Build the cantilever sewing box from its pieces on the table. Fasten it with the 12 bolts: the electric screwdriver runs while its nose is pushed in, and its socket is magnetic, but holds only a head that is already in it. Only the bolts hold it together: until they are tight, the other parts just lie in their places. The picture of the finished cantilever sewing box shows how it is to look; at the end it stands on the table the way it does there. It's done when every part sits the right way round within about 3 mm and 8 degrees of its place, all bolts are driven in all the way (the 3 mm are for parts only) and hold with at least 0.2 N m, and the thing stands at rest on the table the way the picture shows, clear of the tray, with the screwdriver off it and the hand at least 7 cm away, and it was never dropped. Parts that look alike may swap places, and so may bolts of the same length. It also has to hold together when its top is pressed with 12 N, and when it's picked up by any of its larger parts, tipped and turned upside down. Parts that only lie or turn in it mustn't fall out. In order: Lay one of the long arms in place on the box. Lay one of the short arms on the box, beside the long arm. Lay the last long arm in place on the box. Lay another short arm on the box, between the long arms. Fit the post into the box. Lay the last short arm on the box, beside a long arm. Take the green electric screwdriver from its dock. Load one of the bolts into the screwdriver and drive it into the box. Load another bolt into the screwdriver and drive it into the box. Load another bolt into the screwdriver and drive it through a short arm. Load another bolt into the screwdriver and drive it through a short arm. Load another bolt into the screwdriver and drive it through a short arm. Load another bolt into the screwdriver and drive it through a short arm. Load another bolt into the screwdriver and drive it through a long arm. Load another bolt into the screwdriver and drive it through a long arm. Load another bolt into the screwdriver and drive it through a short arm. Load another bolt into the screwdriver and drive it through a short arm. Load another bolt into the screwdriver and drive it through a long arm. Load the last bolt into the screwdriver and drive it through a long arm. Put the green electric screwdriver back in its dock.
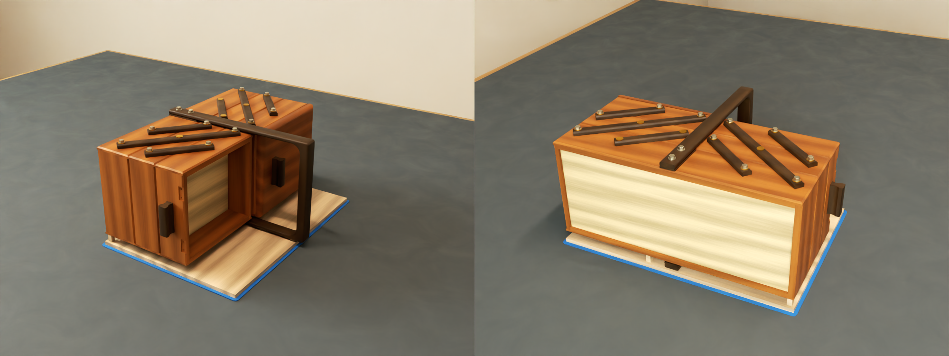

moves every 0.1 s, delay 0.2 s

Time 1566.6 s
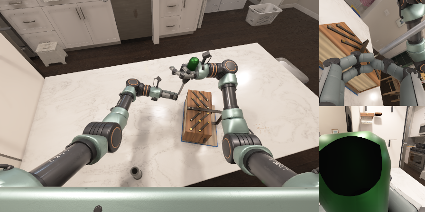C557 R509596358402487488489494599000t500506636i512469559m488469561e564617285 L521642360598517486503427432000t500505628i512496629m488496630e452609292 E500556

Ri497542461m503542459
Ri497542461m503542459
Ri497542461m503542459
Ri497542461m503542459
Ri497542461m503542459
Ri497542461m503542459
Ri497542461m503542459
Ri497542461m503542459
Ri497542461m503542459
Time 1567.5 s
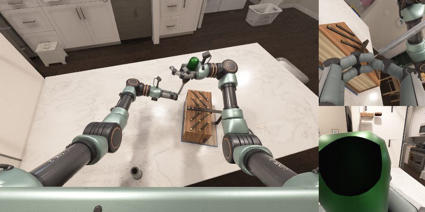C557 R509596358402487488489494599000t500506636i512469559m488469561e564617285 L521642360598517486503427432000t500505628i512496629m488496630e452609291 E500556

Ri497542461m503542459
Ri497542461m503542459
Ri497542461m503542459
Ri497542461m503542459
Ri497542461m503542459
Ri497542461m503542459
Rt500509495i497542461m503542459
Ri497542461m503542459
Ri497542461m503542459
Rt500508496i497542461m503542459
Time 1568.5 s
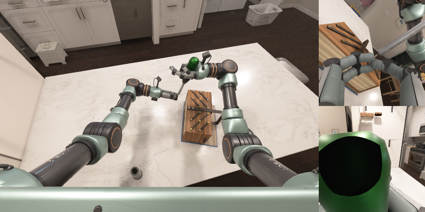C557 R509596358402487488489494599000t500506636i512469559m488469561e564617285 L521642360598517486503427432000t500505628i512496629m488496630e452609291 E500556

Ri497542461m503542459
Ri497542461m503542459
Ri497542461m503542459
Ri497542461m503542459
Ri497542461m503542459
Ri497542461m503542459
Ri497542461m503542459
Ri497542461m503542459
Rt500508497i497542461m503542459
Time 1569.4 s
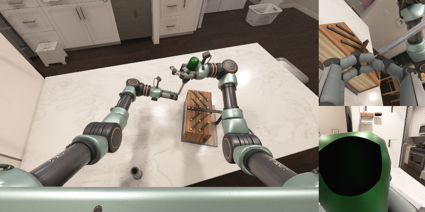C557 R509596358402487488489494599000t500506637i512469559m488469561e564617285 L521642360598517486503427432000t500505628i512496629m488496630e452609291 E500556

Ri497542461m503542459
Ri497542461m503542459
Rt500508496i497542461m503542459
Ri497542461m503542459
Ri497542461m503542459
Ri497542461m503542459
Ri497542461m503542459
Ri497542461m503542459
Ri497542461m503542459
Ri497542461m503542459
Ri497542461m503542459
Ri497542461m503542459
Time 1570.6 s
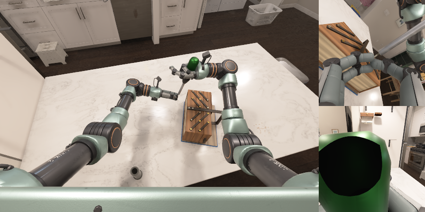C557 R509596358402487488489494599000t500506637i512469559m488469561e564617285 L521642360598517486503427432000t500505628i512496629m488496630e452609291 E500556

Ri497542461m503542459
Rt500509495i497542461m503542459
Ri497542461m503542459
Ri497542461m503542459
Ri497542461m503542459
Ri497542461m503542459
Rt500508496i497542461m503542459
Ri497542461m503542459
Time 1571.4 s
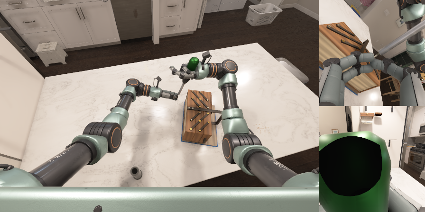C557 R509596358402487488489494599000t500507636i512469559m488469561e564617285 L521642360598517486503427432000t500505628i512496629m488496630e452609291 E500556

Ri497542461m503542459
Ri497542461m503542459
Ri497542461m503542459
Ri497542461m503542459
Ri497542461m503542459
Ri497542461m503542459
Ri497542461m503542459
Ri497542461m503542459
Ri497542461m503542459
Ri497542461m503542459
Ri497542461m503542459 Lt500499500i500499500
Rt500508497i497542461m503542459 Lt500504501i500496501m500496501
Ri497542461m503542459 Lt500509501i500491501m500491501
Ri497542461m503542459 Lt500510502i500491501m500490501
Rt500508496i497542461m503542459 Lt500507501
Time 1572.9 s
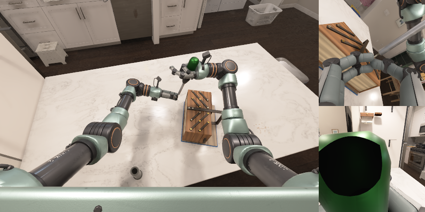C557 R509596358402487488489494599000t500507636i512469559m488469561e564617285 L521642360598517486503427432000t500506628i512495630m488495630e452609291 E500556

Ri497542461m503542459
Ri497542461m503542459 Lt500501500
Ri497542461m503542459
Ri497542461m503542459
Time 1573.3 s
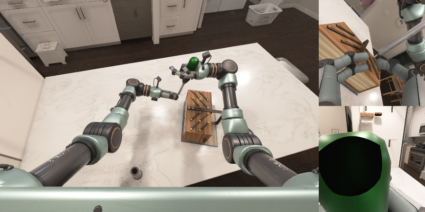C557 R509596358402487488489494599000t500506637i512469559m488469561e564617285 L521642360598517486503427432012t500515630i512486631m488486631e452609291 E500556

R499497498i497542461m503542459 L499500497
R500495498t500509495i497542461m503542459 L498501498
R500493498i497542461m503542459 L497503498
R501490498i497542461m503542459 L494503499
R501488498i497542461m503542459 L490504500
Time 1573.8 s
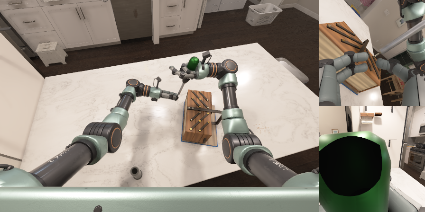C557 R509596357402487488489494599000t500506637i512469559m488469561e564617285 L521643360598517486503427432013t500516630i512486631m488486631e452609292 E500556

R506492496500503499500i497542461m503542459 L486503499503502501500
R516500494499508498500i497542461m503542459 L484503496509505502500
R527508491499514498500i497542461m503542459 L483504493515507503500t500499500m500501500
R536512487499518498500i497542461m503542459 L480505491519510504500
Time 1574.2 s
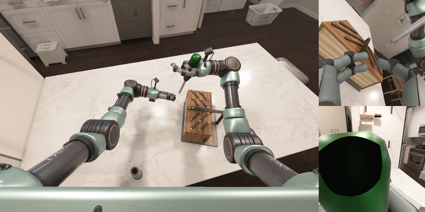C557 R510592357401487489489494599000t500507636i512469559m488469561e566617284 L518645360597517486503427432013t500516630i512486631m488486631e450608293 E500556

R541514484498520497500t500508496i497542461m503542459 L478506489521512504500
R541516482497521496500i497542461m503542459 L476507489523514504500
R537515484497521496500i497542461m503542459 L474510490524514504500i500501500
R535512487497521496500i497542461m503542459 L472510491525515504500
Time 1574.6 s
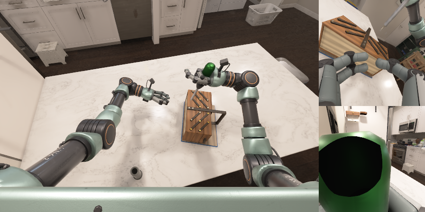C557 R525598353402491516516497599000t500507636i512469559m488469561e582623266 L509648357593528478495449414012t500515630i512486631m488486631e446608293 E500556

R529510489497519496500i497542461m503542459 L472510490523515504500t500499500
R524514490496517496500i497542461m503542459 L470509491523516504500
R518521492497514496500i497542461m503542459 L470509491523517504500
R510526495498508497500i497542461m503542459 L471508492522517504500
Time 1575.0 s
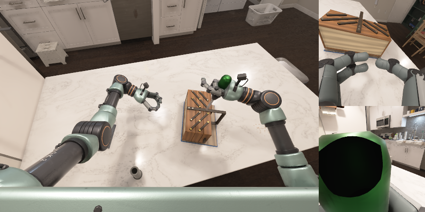C557 R541604349410498544544499590000t500507636i512469559m488469561e603617244 L497653352585543471477481405011t500515630i512487631m488486631e442610293 E500556

R504526497499504499500i497542461m503542459 L470508492522518504500i500501500m500501500
R500521498i497542461m503542459 L469508493522519504500
R498512498499500499500i497542461m503542459 L470509492521519504500
R498505497i497542461m503542459 L468509492521519504500
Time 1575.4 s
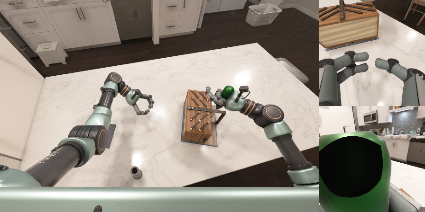C556 R547615347418502557557500582000t500507636i512469559m488469561e607615234 L484658348574559468453511412010t500514630i512487631m488487631e439613290 E500556

Ri497542461m503542459 L469509492520519504500t500499499m500501499
Ri497542461m503542459 L468511494519520505500t500497498i500502499m500503499
Ri497542461m503542459 L467512495519520505500t500495497i500504498m500504498
Ri497542461m503542459 L468512495519521505500t500500501i500501500m500500501
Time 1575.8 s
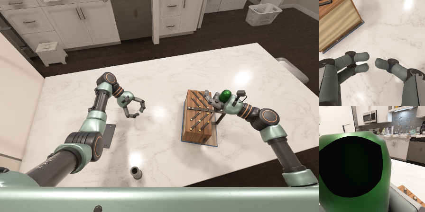C557 R547619346418502557557501582000t500507636i512469559m488469561e605617233 L472663345563572469432530433010t500514630i512487630m488487631e435616285 E500556

Ri497542461m503542459 L469512495519521505500t500501501m500500501
Ri497542461m503542459 L470511495519521506500t500502502m500499501
Rt500507497i497542461m503542459 L471510496518521506500
Ri497542461m503542459 L471510496518522507500
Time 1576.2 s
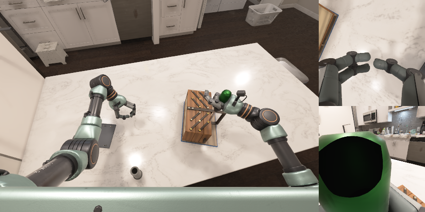C557 R547619347418502557557501582000t500507636i512469559m488469561e605617233 L455670343546585476412539472006t500512629i512489630m488489630e432620280 E500556

Ri497542461m503542459 L473510496517522507500
Ri497542461m503542459 L473509496517522508500
Ri497542461m503542459 L473509497516522508500
Ri497542461m503542459 L473510496515522509500
